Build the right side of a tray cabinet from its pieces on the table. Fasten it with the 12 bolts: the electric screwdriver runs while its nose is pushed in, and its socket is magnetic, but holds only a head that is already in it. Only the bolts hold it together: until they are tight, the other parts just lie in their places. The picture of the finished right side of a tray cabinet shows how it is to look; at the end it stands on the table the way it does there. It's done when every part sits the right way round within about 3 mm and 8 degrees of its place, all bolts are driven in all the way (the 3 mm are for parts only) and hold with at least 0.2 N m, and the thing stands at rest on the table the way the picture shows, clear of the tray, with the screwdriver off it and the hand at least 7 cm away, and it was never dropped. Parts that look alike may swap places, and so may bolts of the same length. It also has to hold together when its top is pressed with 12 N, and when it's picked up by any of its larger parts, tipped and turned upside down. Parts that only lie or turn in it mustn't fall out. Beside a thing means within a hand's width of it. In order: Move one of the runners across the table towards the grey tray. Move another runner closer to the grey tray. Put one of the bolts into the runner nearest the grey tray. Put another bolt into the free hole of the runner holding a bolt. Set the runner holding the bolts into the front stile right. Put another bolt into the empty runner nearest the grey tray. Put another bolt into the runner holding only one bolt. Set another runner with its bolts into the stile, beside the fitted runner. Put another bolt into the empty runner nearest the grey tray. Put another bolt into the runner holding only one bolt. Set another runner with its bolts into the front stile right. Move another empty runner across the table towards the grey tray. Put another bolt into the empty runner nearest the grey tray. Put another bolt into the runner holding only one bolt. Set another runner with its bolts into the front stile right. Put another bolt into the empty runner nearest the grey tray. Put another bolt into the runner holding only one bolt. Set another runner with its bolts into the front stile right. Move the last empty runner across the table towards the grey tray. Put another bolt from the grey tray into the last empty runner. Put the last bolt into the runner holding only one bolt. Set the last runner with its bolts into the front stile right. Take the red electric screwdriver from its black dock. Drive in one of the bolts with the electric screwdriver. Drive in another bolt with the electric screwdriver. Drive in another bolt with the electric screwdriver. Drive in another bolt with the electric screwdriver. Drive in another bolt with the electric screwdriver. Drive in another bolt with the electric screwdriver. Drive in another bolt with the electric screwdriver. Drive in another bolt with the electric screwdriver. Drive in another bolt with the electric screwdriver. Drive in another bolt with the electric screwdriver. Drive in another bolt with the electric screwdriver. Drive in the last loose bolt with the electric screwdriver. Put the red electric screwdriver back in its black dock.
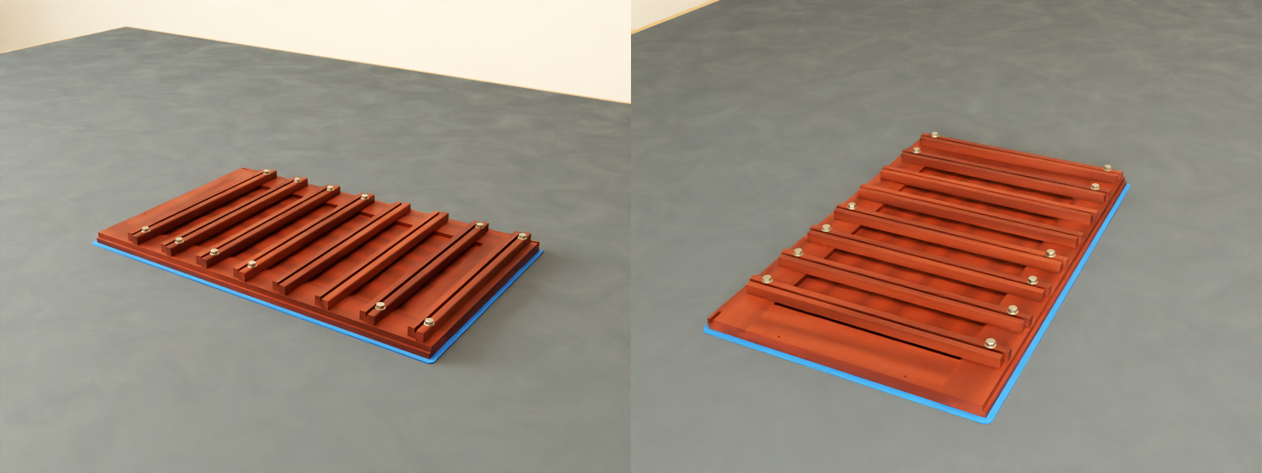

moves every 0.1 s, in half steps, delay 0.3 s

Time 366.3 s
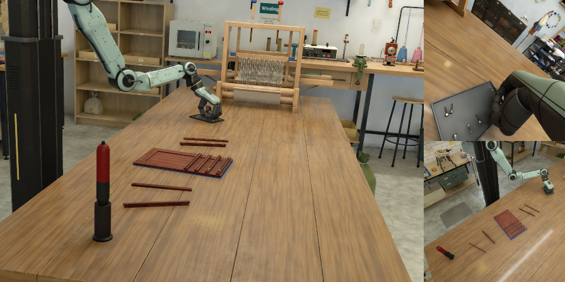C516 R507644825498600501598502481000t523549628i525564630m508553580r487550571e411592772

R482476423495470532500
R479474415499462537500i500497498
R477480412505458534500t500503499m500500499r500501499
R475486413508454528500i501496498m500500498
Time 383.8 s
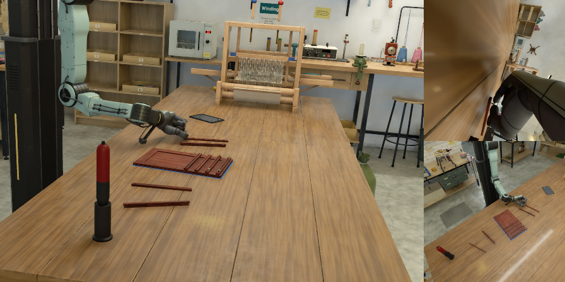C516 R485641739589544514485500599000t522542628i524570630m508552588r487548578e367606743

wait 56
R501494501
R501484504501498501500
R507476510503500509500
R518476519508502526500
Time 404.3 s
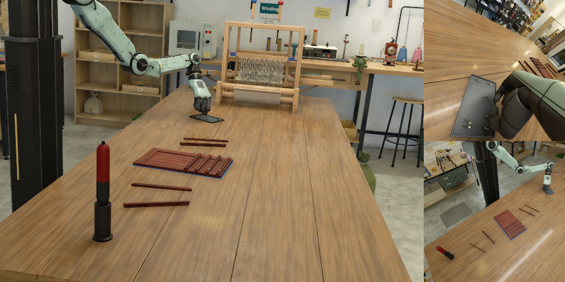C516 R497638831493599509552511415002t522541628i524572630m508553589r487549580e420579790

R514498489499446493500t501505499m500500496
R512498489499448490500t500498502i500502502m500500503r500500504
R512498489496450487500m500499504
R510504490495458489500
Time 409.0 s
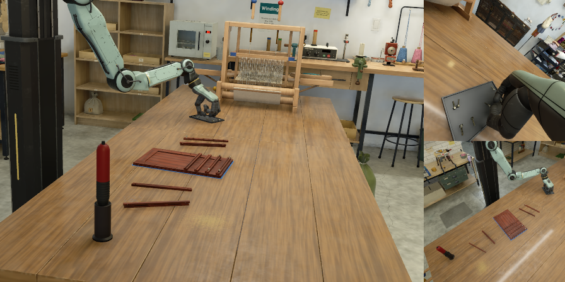C516 R504641828497600501599503485000t522542629i525570631m508552589r487548580e410593773

R498516504
R500512500
R500506500
Ri499501500
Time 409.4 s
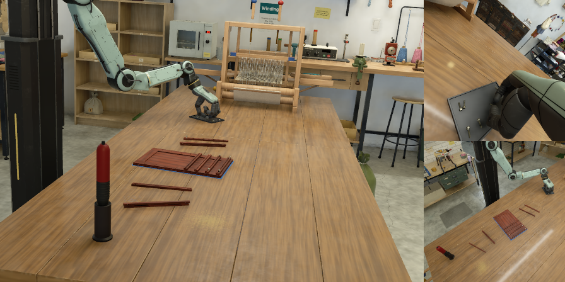C516 R504644830499600501599502485000t522542629i525570631m508552589r487548580e410592774

hold
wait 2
Rt500501500
hold
Rt500503499i500498500m500500499r500500498
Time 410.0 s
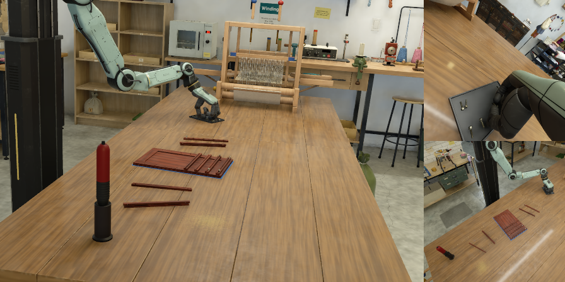C516 R504645831499600501599501485000t522542629i524570630m508552589r487548580e409592774

Rt501505498i501496499m500500496r500500496
R500500500500500500500t501506497i501495498
Ri501496498m500500496r500500496
Rt500503499i500497499m500500496r500500497
Rm500500496r500500497
Ri500499501m500500496r500501497
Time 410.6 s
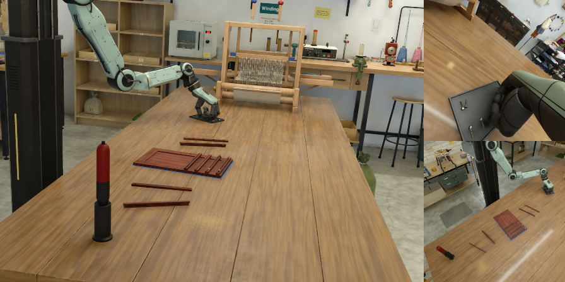C516 R504645831499600501599501485000t523548627i525566629m508552586r487549576e409593774

Rt500500501m500500496r500501497
Rt499497502i499503502m500501497
Rt500499501i500501501m500500502r500500501
Rt500503499i500498499
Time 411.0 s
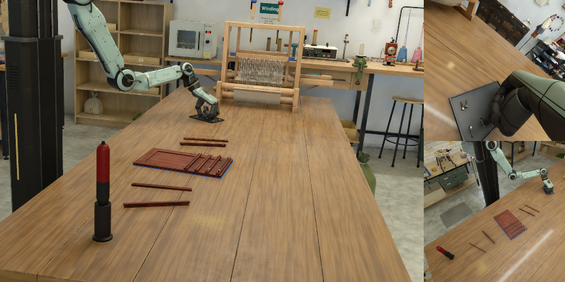C516 R504645831499600501599501485000t523548627i525565629m508552581r487549572e409593774

Rt501505498i501495498m500501500r500501499
Rm500501497r500501497
Rt500504498
Rm500500497r500501497
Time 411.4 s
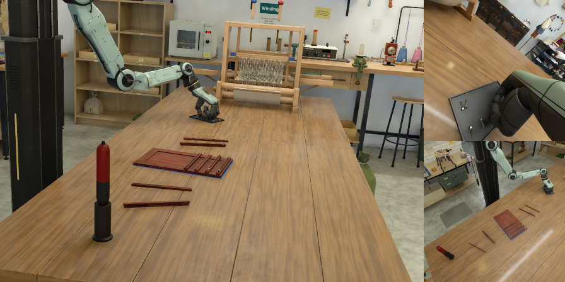C516 R504645831499600501599501485000t523549627i525565629m508553581r487550572e409593774

hold
Rm500501498
hold
hold
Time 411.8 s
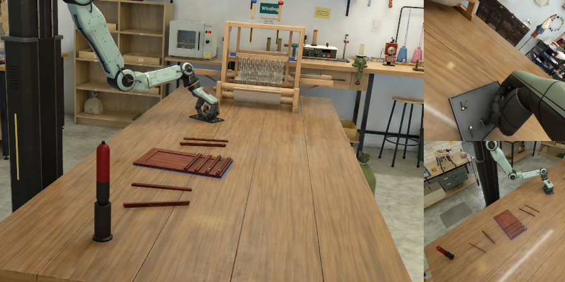C516 R504645831499600501599501485000t523549627i525564630m508554578r487551568e409593774

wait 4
R500494497
R500484494497498503500
R505478485493490510500
R508476468487478521500
R511476451482470531500
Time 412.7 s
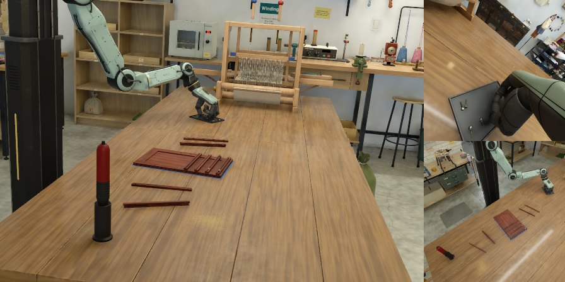C516 R504644830499600501599501485000t522549627i525564630m508554576r487551568e410592774

R513472441482462536500
R511470437486458538500
R511474437491456537500
R511480437495454535500t501505498
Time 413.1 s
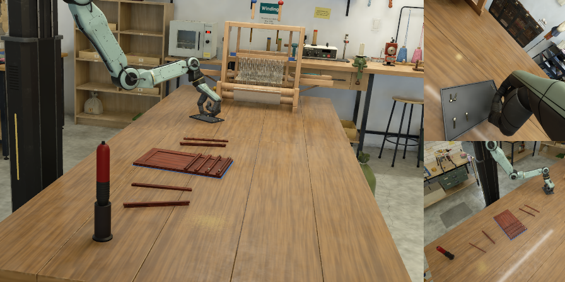C516 R506639822483598488598518502000t522549627i525564629m508554576r487551568e418588773

R510486435499452534500
R510492435505450531500
R509494434511450529500i500496499
R509496434515450524500
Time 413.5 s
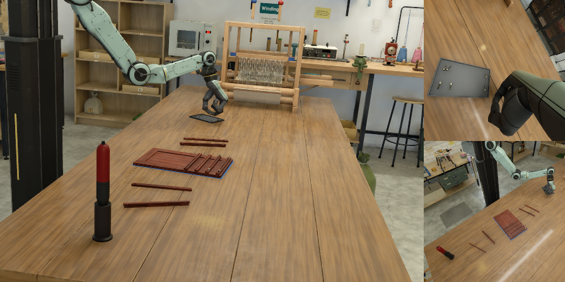C516 R507634809466590474587541529000t522549628i525564629m508554576r487551568e427584771

R509500434519450520500
R509504434524452516500
R509508434529452513500
R509510434531452509500
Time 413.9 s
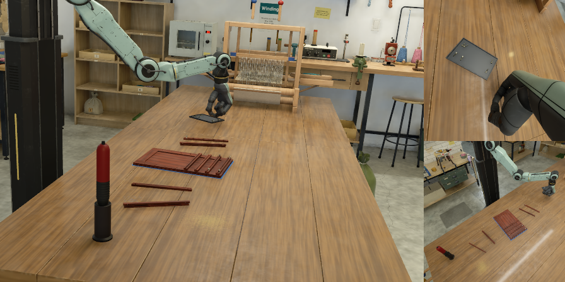C516 R509633794459584465559554561000t522549628i525564630m508554576r487551568e437579764

R507516435534454504500
R507522435535456499500
R506526434538458497500
R507526438538460491500
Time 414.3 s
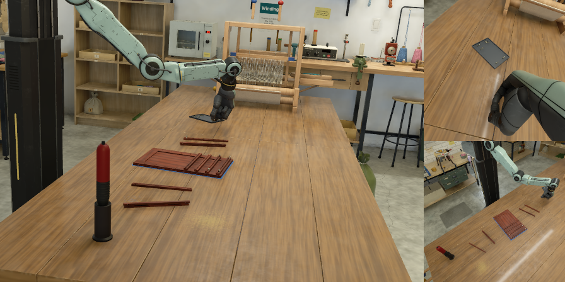C516 R510634780463587468525542587000t522549628i525564630m508554576r487551568e444575754

R506526445536466488500
R504526458529476489500
R503526477516488493500
R500522492504494499500t501503498i501498499
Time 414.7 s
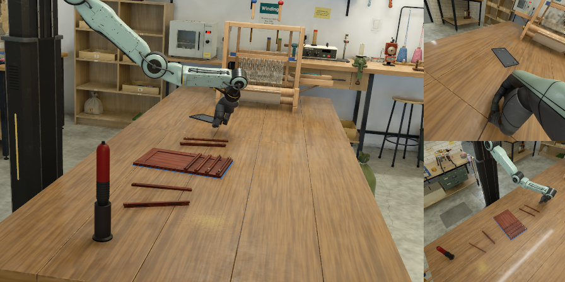C516 R513640767474595484495515599000t522549628i525564630m508554576r487551568e448571743

R501510499500498500500t500501500i500499500
Rt500499500i500501500
hold
Rt500498500i500502500
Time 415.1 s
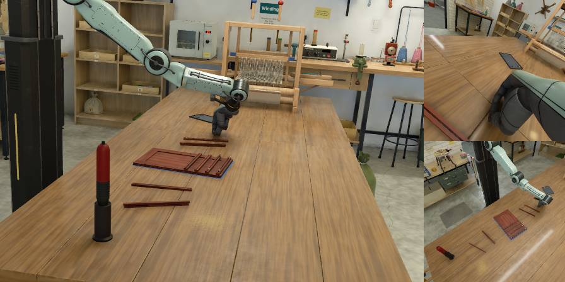C516 R513645761480598495483501599000t522549628i525564630m508554576r487551568e452566737

R500500500t500497500i500503500m500500502r500499502
Rt500495500i499505500m500499506r500499506
Rm500500507r500497508
Rm500500507r500498508
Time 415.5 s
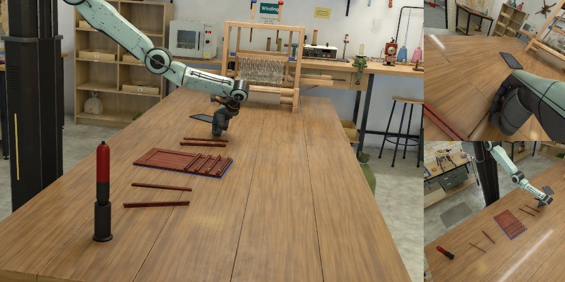C516 R513646761480598495483502599000t522548628i525565630m508554576r487551568e452566737

Rm500501504r500499506
Rt500499500
Rm500500502r500500502
Rm500500502
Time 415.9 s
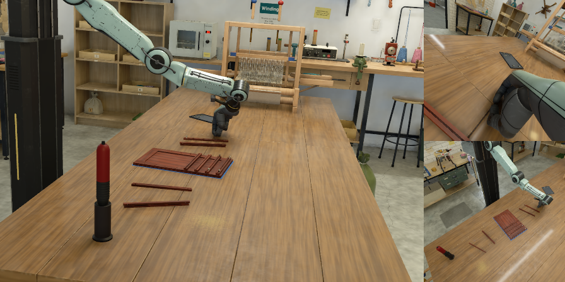C516 R513646761480598495483502599000t522543628i524570630m508554583r487548576e452566737

R503498500
R506496500m500500502
R507496502
R506498500m500499501
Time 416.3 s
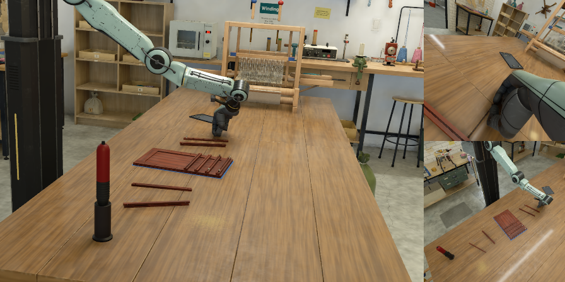C516 R514646761480598495483502599000t522543628i524570630m508554587r487548579e453565737

Rm500499501
hold
Rm500499501
hold
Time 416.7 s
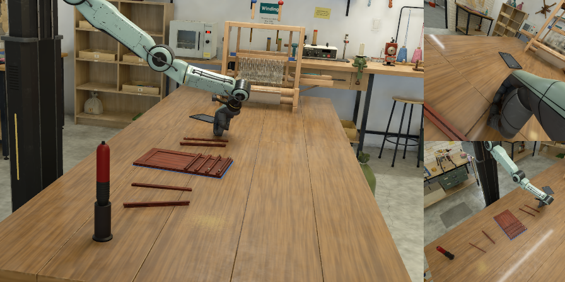C516 R515645761480598495483502599000t522543628i524570630m508554588r487548579e454563737

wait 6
R500502500
R500506500
R501506501
hold
hold
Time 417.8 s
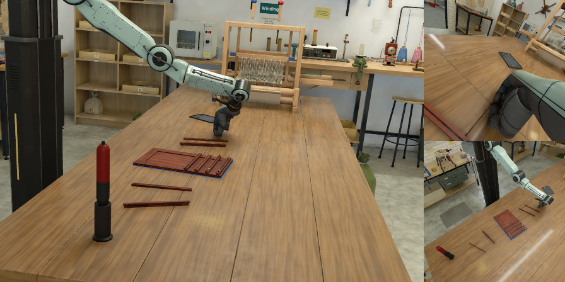C516 R515646761480598495483502599000t522543628i524570630m508552589r487548579e455562737

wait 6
Ri500500501
hold
hold
R500500500500498500500
R499502501500490500500i500501500
